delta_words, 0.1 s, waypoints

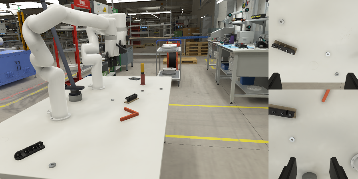R -151 207 1381, -1 100 -1, -42 -1 -91, 50. L -96 160 1666, 0 100 0, 19 0 98, 89. Camera 507, -1 27 96, 100 4 0

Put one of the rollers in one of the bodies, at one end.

R left 8 down 53 away 40 cw 13 close 8 L right 0
